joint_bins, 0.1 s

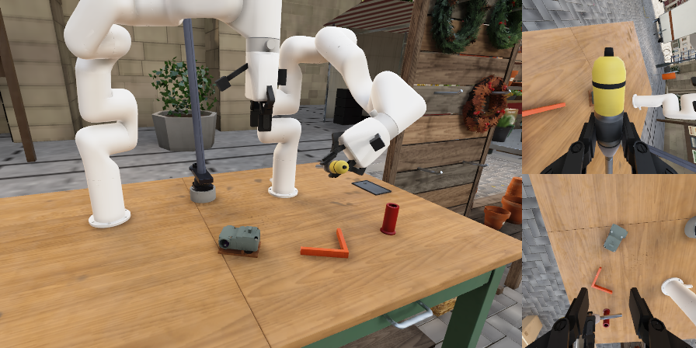R joints 30 11 20 80 -4 89 146, 414 57 372, 0 -1 -100, -100 9 0, 55. L joints 3 2 -16 121 54 85 -58, 492 230 263, -7 -83 -55, -41 -48 78, 31. Camera 1054 -230 480, -86 39 -33, 41 91 3

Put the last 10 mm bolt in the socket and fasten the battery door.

128 128 128 128 128 128 128 156 126 133 129 136 143 137 90 1
